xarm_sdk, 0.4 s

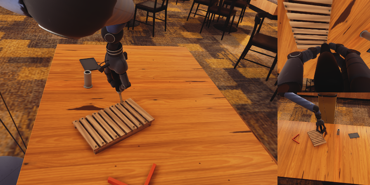R 704 -24 165, 16 19 -97, -49 87 9, 16, tips 0 -19 174, 15 23 178, -15 17 176. Base. Camera 592 -812 708, 20 79 -58, 98 -18 10
arm.set_servo_cartesian([703.9, -24.4, 165.0, 174.7, 13.3, -151.7])
arm.set_gripper_position(90)
arm.move_thumb(0.0, -18.6, 174.4)
arm.move_index(15.2, 23.1, 177.9)
arm.move_middle(-15.2, 17.0, 176.3)
base.move(0.0, 0.0, 0.0)

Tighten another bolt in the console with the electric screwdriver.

arm.set_servo_cartesian([750.6, -26.9, 165.2, 166.8, 1.1, -151.4])
arm.set_gripper_position(4)
arm.move_thumb(0.0, -1.0, 166.5)
arm.move_index(15.2, 5.1, 171.2)
arm.move_middle(-15.2, 5.2, 171.5)
base.move(0.1, 0.0, 0.0)
